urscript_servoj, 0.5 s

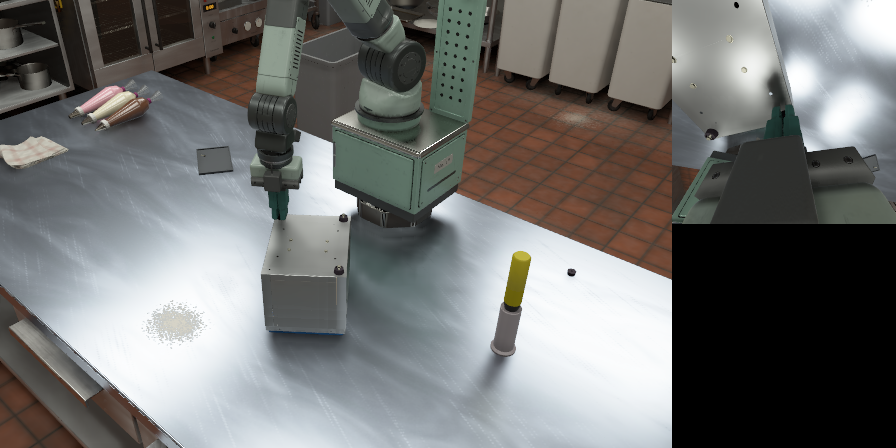R joints 10 32 16 123 -20 29 -11, 388 -12 174, -4 -2 -100, 53 -85 0, 6. Camera 1136 790 892, -62 -54 -57, -66 75 0
servoj([0.1738, 0.5652, 0.2802, 2.1460, -0.3503, 0.5143, -0.1869])
rq_move(239)

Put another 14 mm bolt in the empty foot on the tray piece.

servoj([0.0234, 0.5555, 0.0330, 2.1438, 0.0053, 0.4829, 0.5369])
rq_move(255)
